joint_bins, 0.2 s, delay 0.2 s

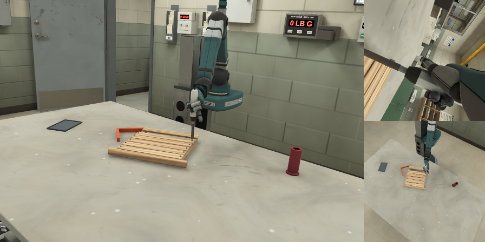R joints 70 25 124 -48 -72, 248 -585 164, -28 -90 -34, 93 -34 12, 0, tips 65 96 79, 22 32 68, 4 34 59. Torso joints 508. Base. Camera 977 -1580 501, -57 77 -29, 79 60 6

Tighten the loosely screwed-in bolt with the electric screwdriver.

128 128 128 127 128 0 128 128 128 128 128 128 128 128 128 128 128 128 128
